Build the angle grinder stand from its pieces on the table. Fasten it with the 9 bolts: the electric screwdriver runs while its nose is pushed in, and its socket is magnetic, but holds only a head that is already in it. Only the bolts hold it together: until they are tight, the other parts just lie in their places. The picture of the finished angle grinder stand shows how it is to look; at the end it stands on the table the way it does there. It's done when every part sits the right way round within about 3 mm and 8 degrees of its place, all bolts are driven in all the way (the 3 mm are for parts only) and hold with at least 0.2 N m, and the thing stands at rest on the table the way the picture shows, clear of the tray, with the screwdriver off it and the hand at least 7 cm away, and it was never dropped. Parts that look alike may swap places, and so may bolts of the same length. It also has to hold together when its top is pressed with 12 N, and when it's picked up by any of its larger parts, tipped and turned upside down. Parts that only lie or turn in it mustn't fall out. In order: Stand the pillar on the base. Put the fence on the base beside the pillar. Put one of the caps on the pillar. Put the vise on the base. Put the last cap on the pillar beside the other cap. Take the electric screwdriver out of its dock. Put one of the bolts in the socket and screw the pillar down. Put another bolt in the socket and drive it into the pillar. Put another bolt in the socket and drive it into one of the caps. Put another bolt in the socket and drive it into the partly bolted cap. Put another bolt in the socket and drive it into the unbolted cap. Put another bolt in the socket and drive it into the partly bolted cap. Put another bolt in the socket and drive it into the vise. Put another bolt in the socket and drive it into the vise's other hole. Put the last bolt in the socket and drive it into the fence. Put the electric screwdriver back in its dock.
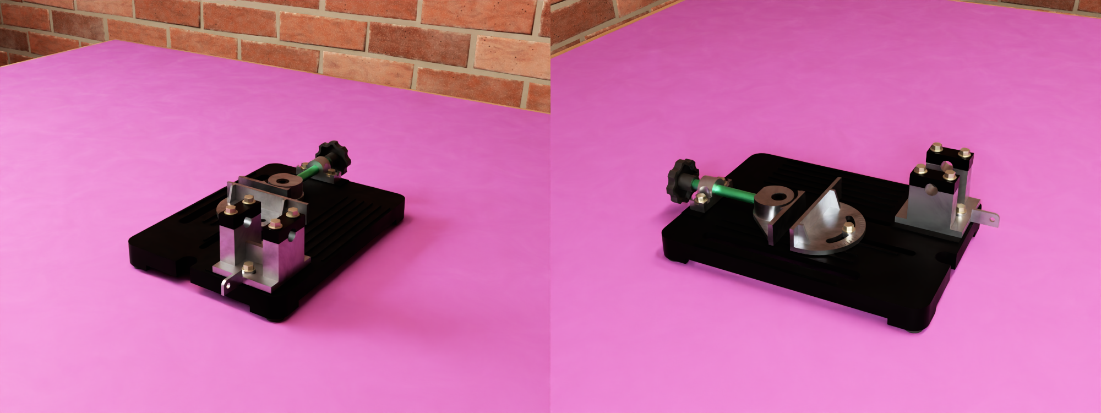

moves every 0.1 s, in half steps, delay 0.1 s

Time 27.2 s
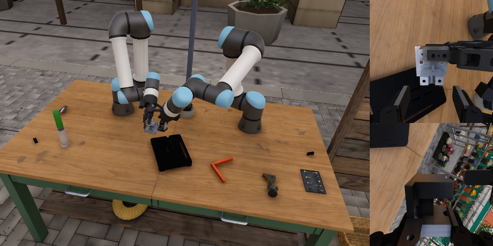C537 R461714528496547412537419455040 L477707524463581545504453588058

L482538523498500499500
L482536523
L484530517
L491522511
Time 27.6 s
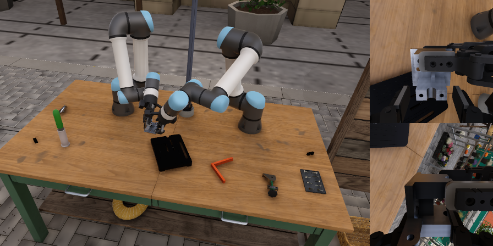C537 R461714528496547412537419455040 L473716529463582545504453588058

L494514509
L496508505
L497506501
L500502500
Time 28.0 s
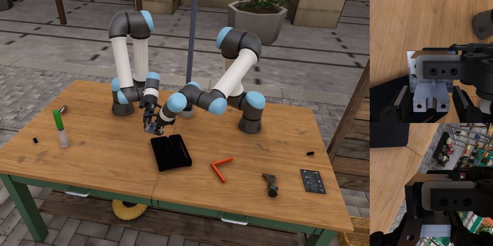C537 R461714528496547412537419455040 L472718530463582544504453588058

hold
L500500500500500500460
L500500500500500500460
L500500500500500500460
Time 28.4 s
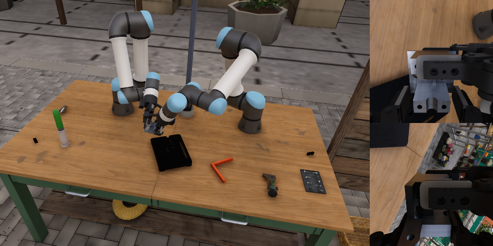C537 R461714528496547412537419455040 L472718530463582544504453588045

L500500500500500500490
L500500500500500500490
L500500500500500500490
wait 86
R500500500501500498514
